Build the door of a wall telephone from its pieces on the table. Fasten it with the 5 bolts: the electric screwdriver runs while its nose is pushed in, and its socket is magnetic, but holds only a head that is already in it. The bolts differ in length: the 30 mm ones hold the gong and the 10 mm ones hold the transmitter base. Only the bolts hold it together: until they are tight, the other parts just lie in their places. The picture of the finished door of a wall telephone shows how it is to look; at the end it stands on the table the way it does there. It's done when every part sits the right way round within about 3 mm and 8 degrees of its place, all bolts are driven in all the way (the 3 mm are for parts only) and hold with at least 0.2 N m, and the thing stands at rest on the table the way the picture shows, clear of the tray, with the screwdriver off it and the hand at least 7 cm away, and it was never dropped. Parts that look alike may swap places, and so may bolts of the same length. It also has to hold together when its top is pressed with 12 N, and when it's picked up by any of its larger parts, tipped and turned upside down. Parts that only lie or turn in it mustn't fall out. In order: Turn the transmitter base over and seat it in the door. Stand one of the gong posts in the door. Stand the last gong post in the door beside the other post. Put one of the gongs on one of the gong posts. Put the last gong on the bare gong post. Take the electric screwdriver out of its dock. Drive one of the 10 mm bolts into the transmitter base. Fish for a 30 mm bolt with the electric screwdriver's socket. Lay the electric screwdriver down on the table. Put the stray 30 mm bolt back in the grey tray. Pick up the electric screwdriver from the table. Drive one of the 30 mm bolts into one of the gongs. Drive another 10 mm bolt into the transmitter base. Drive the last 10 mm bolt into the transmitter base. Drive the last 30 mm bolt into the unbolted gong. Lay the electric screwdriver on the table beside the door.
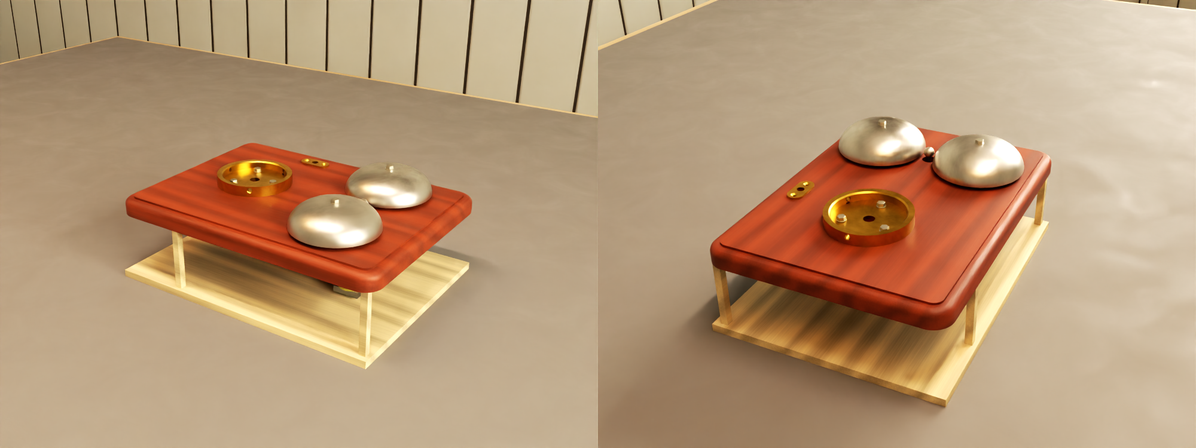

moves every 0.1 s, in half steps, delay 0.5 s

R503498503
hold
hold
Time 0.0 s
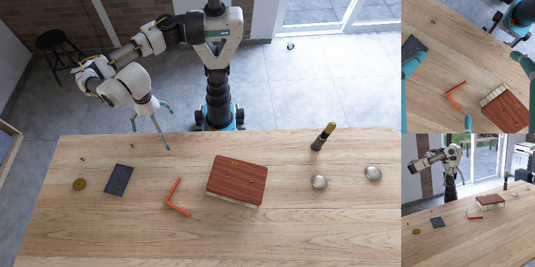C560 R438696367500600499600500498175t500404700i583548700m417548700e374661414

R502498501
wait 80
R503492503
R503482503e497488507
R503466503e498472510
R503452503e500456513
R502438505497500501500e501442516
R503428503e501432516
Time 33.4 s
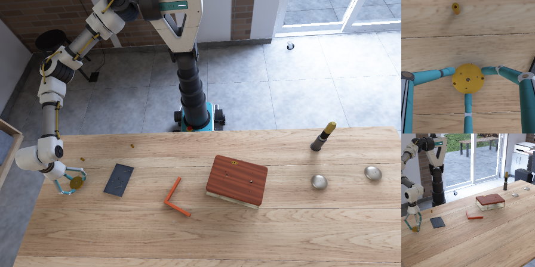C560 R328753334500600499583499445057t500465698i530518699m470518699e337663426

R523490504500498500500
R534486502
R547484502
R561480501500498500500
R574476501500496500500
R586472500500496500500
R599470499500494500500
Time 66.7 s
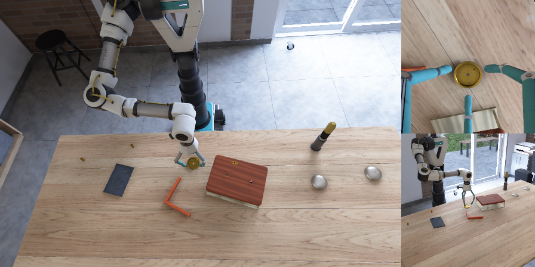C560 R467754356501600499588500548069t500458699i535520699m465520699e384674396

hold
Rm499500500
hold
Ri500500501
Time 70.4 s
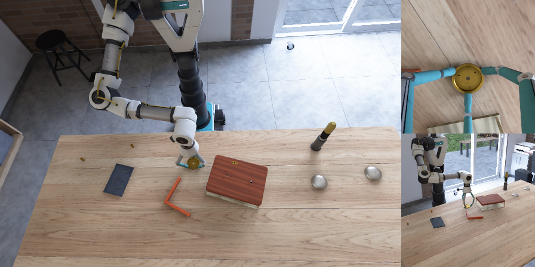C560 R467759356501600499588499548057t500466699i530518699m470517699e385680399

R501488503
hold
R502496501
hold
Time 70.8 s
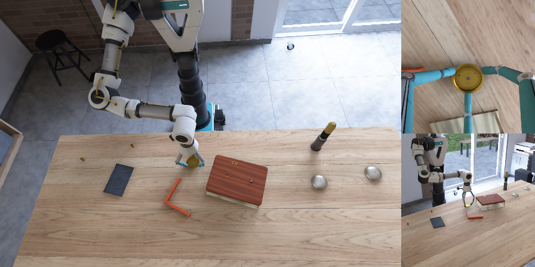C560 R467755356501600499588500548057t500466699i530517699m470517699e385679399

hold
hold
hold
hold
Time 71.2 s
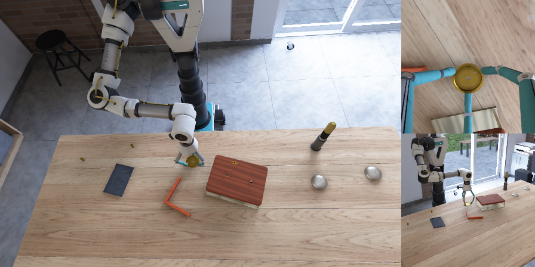C560 R467753356501600499588500548057t500466699i530517699m470517699e385678398

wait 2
R504494502
R507488499
R512480497
R519474493
R525468489
R531462486500498500500
R540456481
R548452478
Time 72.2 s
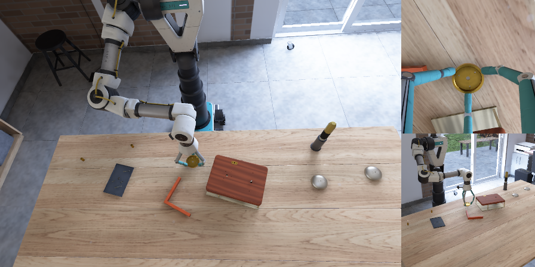C560 R467753356501600499588500548057t500466699i530517699m470517699e385678398

R555450472
R562450469
R567456465500498500500
R573460461
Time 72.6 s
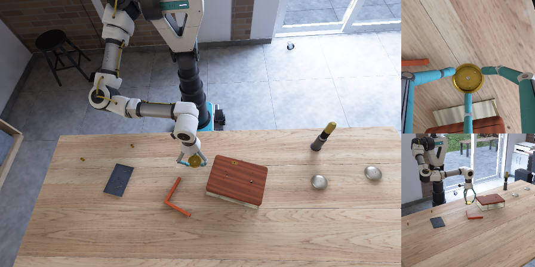C560 R470749354501600499588500548057t500466699i530517699m470517699e388676396

R576472460
R576480458
R573488461498498499500
R568492463
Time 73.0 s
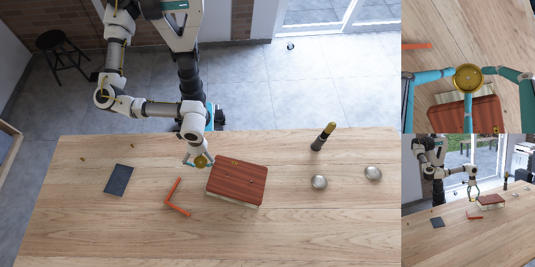C560 R479741350501600499587500549057t500466699i530517699m470517699e397672392

R559496468
R551502475
R543504478
R536504484
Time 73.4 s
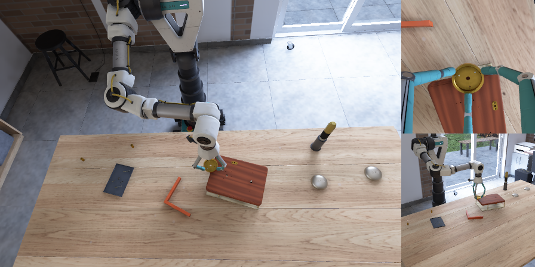C560 R489736344501600499587499549057t500466699i530517699m470517699e410668389

R527502488
R519502491
hold
R505500498
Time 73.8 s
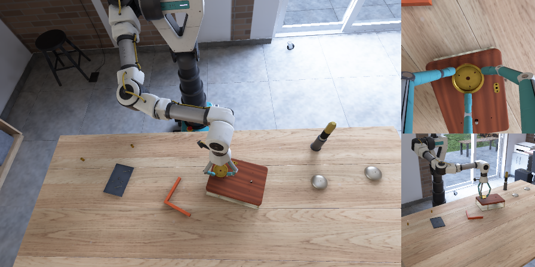C560 R500736337501600499587499550057t500466699i530517699m470517699e423665388

hold
hold
hold
hold
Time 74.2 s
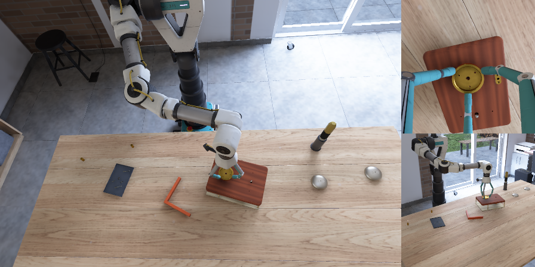C560 R505737334501600499587499550057t500466699i530517699m470517699e430663389

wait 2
R501498503t500512498i482490496m518491496
R503500503t500510498i485491496m515492496
R503504503t500509498i486492497m513493497
R503506503499498502500t500508499i488493498m512494498
R503508503t500507499i488494498m511495498
R503508503i489494498m510495498
Rt500506499
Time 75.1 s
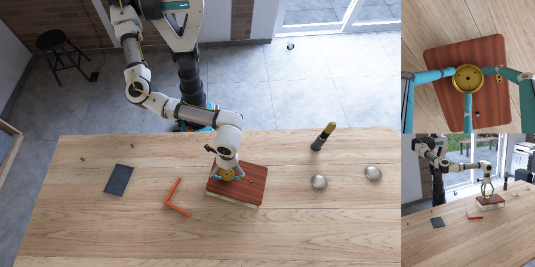C560 R506737333501600499587499550057t500466699i530518699m470517699e430663389

R501502503500500500500m509495498
Ri490495498
hold
hold
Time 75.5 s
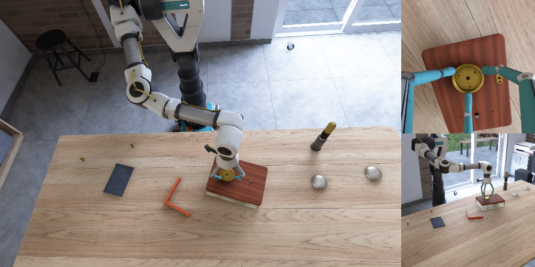C560 R506738334501600499586500551058t500465699i531518699m470518699e431664389

Rt500505499
hold
hold
hold
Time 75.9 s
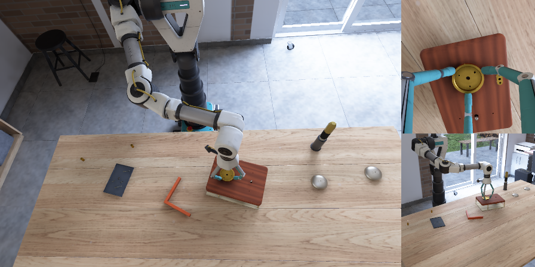C560 R506740334501600499586500551058t500465699i531518699m469518699e431664389

R501498503m509496498
R501500503
R499502502
R499504502
R502504501
R502504501
R502504501
R501504503m508495498
R501504503500502500500
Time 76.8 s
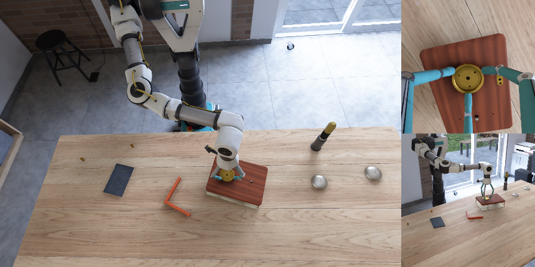C560 R506740334501600499586500551058t500465699i531518699m469518699e431664389

R501498503500500500500i491495498
Rt500507499i490494498m510495498
Rt500506500
Rt500505500i493496499m507496499
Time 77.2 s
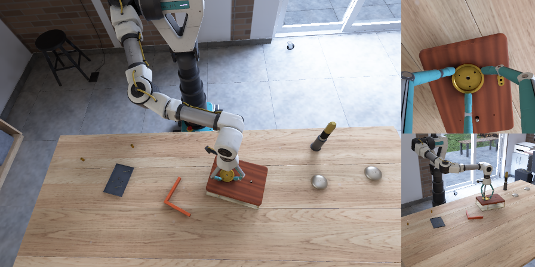C560 R506741334501600499586500551058t500465699i531518699m469518699e432664390

Rt500506500m508495500
Ri492495499
Rm508495499
hold
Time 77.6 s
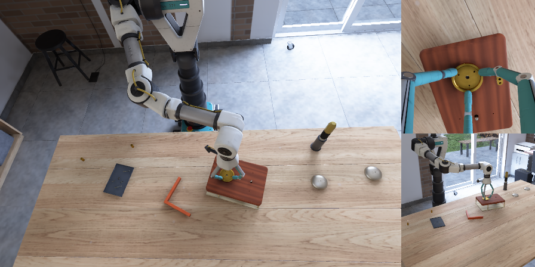C560 R506740334501600499586500551048t500469698i526515698m473515698e432664390

Rt500504499i494496499m507496499
Rt500498500i501500500m500499500
Rt500489501i509505501m491505501
Rt500486501i513507501m488507501
Rt500485501i514508501m486508501
Ri508505501
Rt500499500i503502500m497501500
Ri501501500
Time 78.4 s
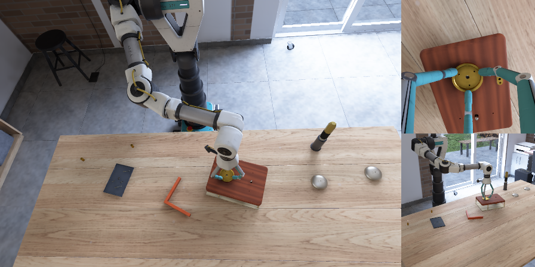C560 R506740334501600499586500551048t500469698i526515698m474515698e432664390

Rt500502500i500501500
Rt500501500i499500500m501499500
hold
hold
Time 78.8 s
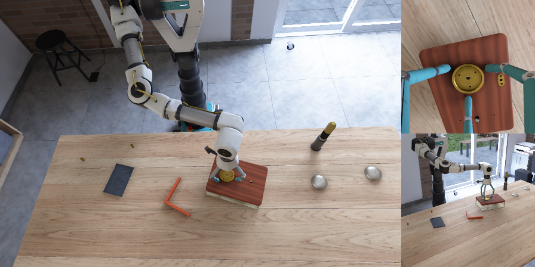C560 R506741334501600499586500551078t500454699i539522699m461523699e432665390

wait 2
Rt500498500i501501500m498501500
R501496503t500496500i503502500m497502500
R501492503
R501484503
R502474501
R502466501
R501460503
R501460503
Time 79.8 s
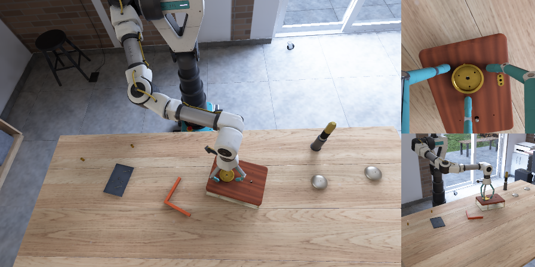C560 R506741334501600499586500551082t500453699i541524699m459523699e432665390

R501466503
R501478503
R501488503
hold
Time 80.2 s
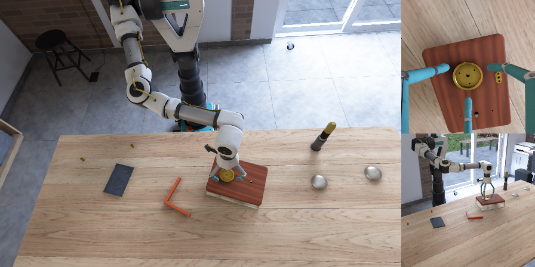C560 R506737334501600499586500551084t500452699i542524699m458524699e431663389

hold
hold
hold
hold
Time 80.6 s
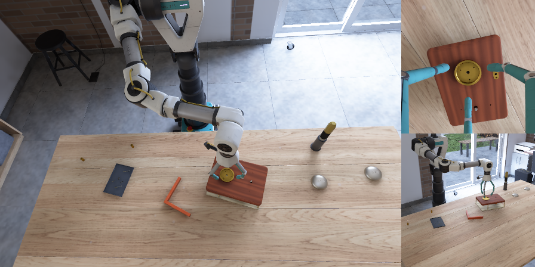C560 R506732334501600499586500551084t500452699i542524699m458524699e430661388

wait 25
R501492503
R501488503
R502484501
R502482501
R501482503
R501484503
R501488503
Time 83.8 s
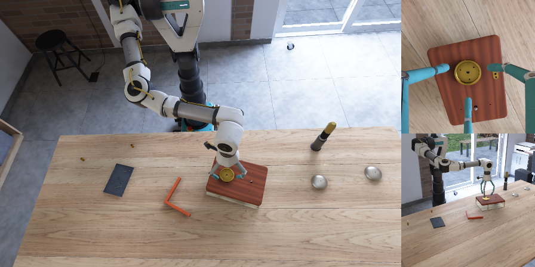C560 R506732334501600499586500551084t500452699i542524699m458524699e430661388

hold
hold
hold
hold
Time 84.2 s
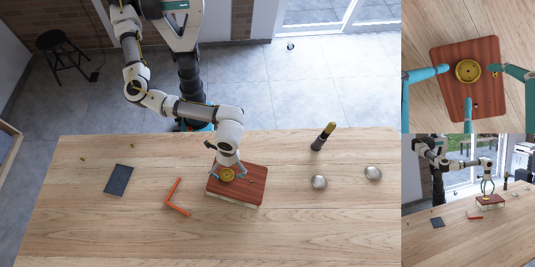C560 R506729334501600499586500551084t500452699i542524699m458524699e430660388

hold
B502504500
B508514500
B516528500
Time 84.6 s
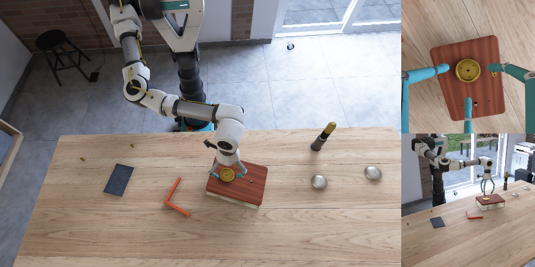C560 R506728334501600499586500551084t500452699i542524699m458524699e430659388

B523540500
B526546500
B525544500
B520534500
B512518500
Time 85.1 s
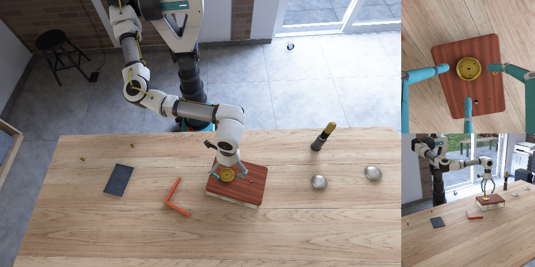C560 R507727332502600499586499551084t500452699i542524699m458524699e433659386

R462490502500502496500
hold
hold
hold
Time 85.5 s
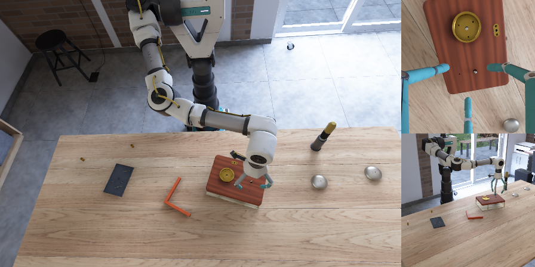C560 R528729322500600499586500551084t500452699i542524699m458524699e453659377

hold
hold
hold
hold
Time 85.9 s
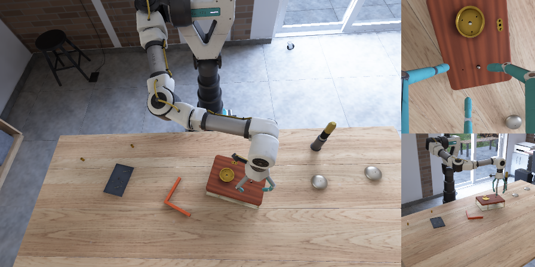C560 R527727319502600499586499550084t500452699i542524699m458524699e449660372

hold
hold
hold
hold
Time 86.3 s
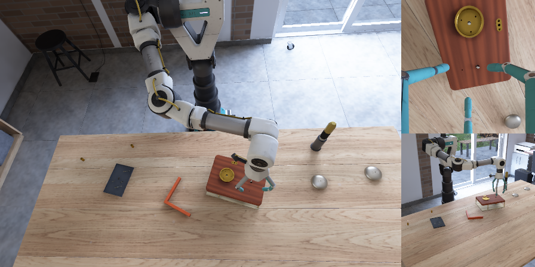C560 R533728319501600499586500550084t500452699i542524699m458524699e459659374

hold
R536504503 B500502500
hold
hold
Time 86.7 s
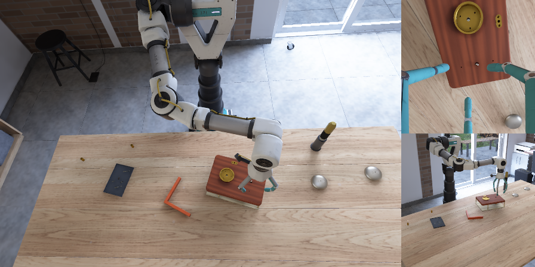C560 R529728319501600499587500550084t500452699i542524699m458524699e451660372

hold
hold
hold
hold
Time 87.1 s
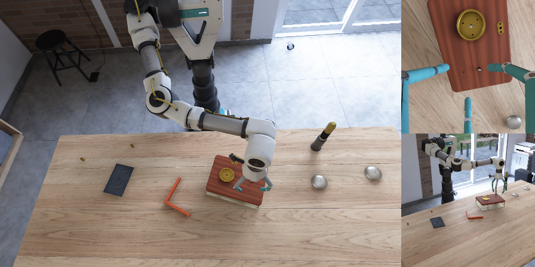C560 R530728319501600499586500550084t500452699i542524699m458524699e457659374

hold
hold
R534502502
hold
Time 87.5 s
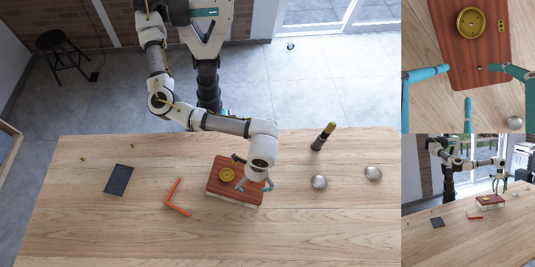C560 R527728318501600499587500550084t500452699i542524699m458524699e450660373

hold
hold
hold
hold
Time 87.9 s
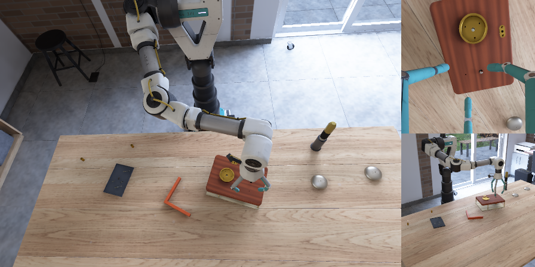C560 R528728319501600499586499550084t500452699i542524699m458524699e454659373

hold
hold
hold
hold
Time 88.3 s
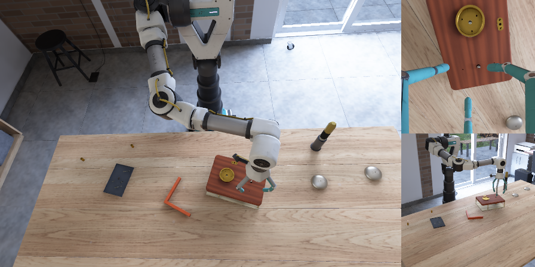C560 R528728318501600499587500550084t500452699i542524699m458524699e451660373

hold
hold
hold
hold
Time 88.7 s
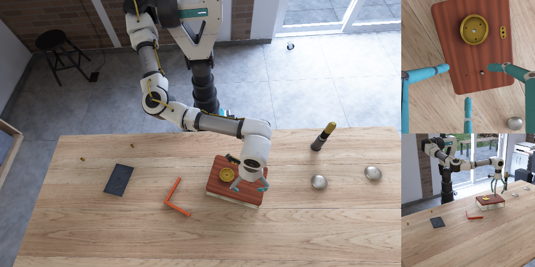C560 R525728319502600499587499550084t500452699i542524699m458524699e453659373

hold
hold
hold
hold
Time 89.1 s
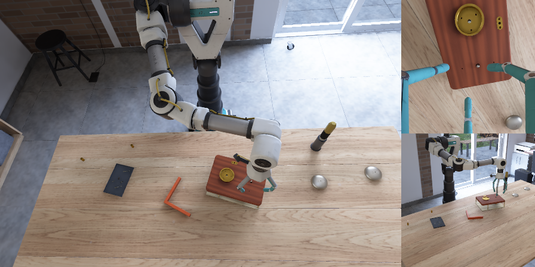C560 R529728319500600499586500550084t500452699i542524699m458524699e452660373

hold
hold
hold
hold
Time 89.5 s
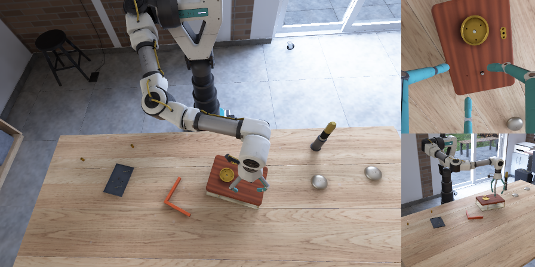C560 R526728319502600499587499550084t500452699i542524699m458524699e452659373

hold
hold
R520502505t500504500i497498500m503498500
R512502508t500510500i492495500m508495500
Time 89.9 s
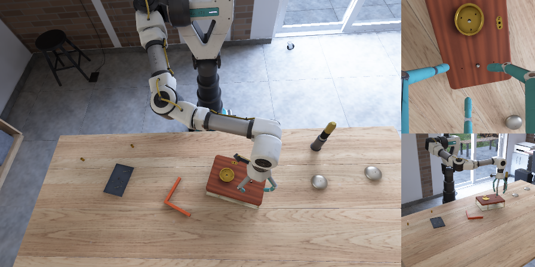C560 R530728319500600499586500550084t500452699i542524699m458524699e452660373

R483500512t500512500i490494500m510494500
R447498520t500512500i490494500m510494500
R416496530t500512500i490494500m510495500
R394496539t500511500i490494500m510495500
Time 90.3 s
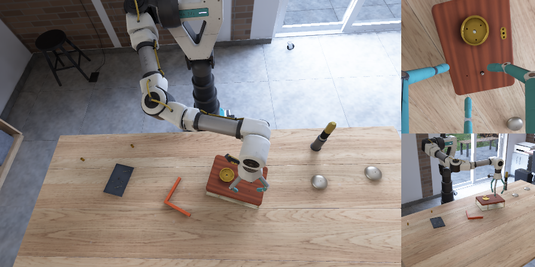C560 R525728319502600499587499550084t500452699i542524699m458524699e452659373

R385498549t500502500i497498500m503498500
R389502555t500504499i495497499m505497499
R394504559t500504499i495497499m505497499
R395506562t500505499
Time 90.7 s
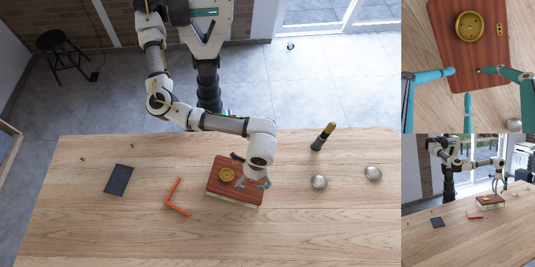C560 R526728321500600499586501550057t500466699i530518699m470517699e448661373

R386506562t500503500m503498500
R371506562t500503500i498499500m503499500e359512543
R361506559t500498501i502501501m498501501
R359508559
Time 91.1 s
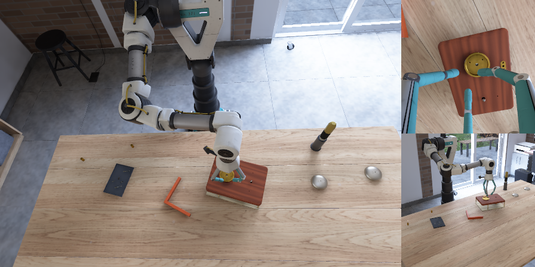C560 R504728328502600498587499550039t500474699i523513699m477513699e428666374

R365510559
R372510558
R383512559
R389512559
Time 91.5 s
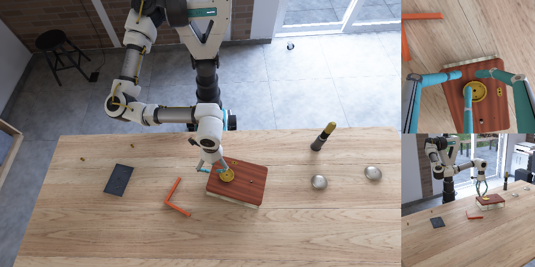C560 R488730338501600498586500550029t500479698i518511698m482510698e408670379

R385514559
R376516560
R367520560
R366524562
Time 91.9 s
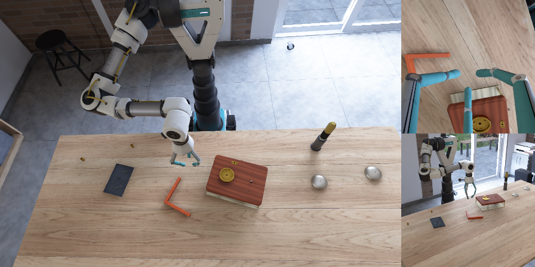C560 R463732347502600498587499550035t500476699i521512699m479512699e386671389

R371526562
R378526561
R385526559
R389528559
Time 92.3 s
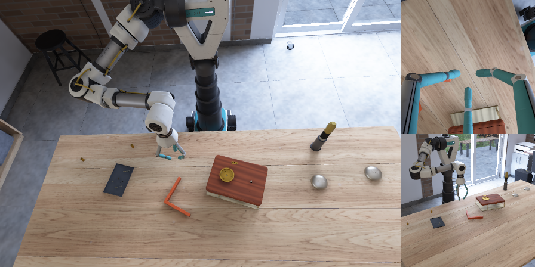C560 R447734357501600498586500550035t500476699i521512699m479512699e369669403

R389532559
R388534557499498502500
R388536552
R398534546
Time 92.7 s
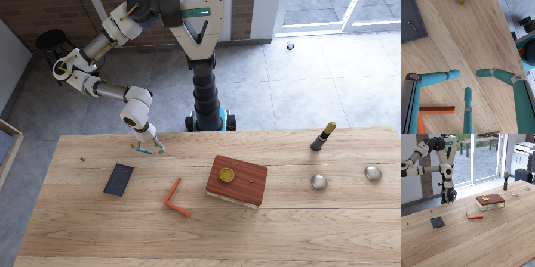C560 R423739367502600499587499550035t500476699i521512699m479512699e353663422

R416530539
R441522528
R465512519
hold
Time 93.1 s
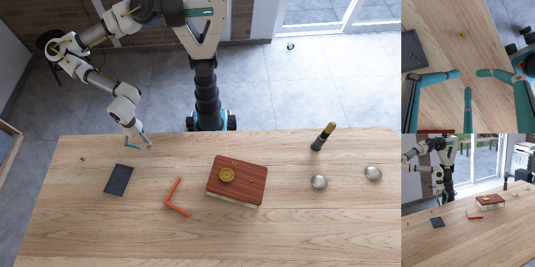C560 R406744376501600499586500551035t500476699i521512699m479512699e344653439

R498498505
hold
hold
hold
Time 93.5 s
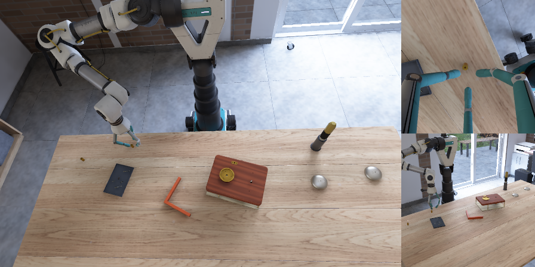C560 R392750382501600499586500551035t500476699i521512699m479512699e339645450

hold
hold
hold
R502500501
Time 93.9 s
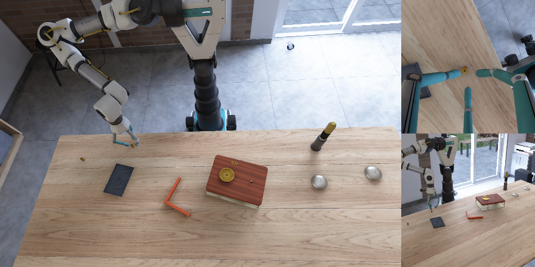C560 R391750383501600499586500551035t500476699i521512699m479512699e340643452

R500502500t500504499i495497499m505497499
R494510499
R486520498
R486526498502502501500t500503500i497498500m503498500
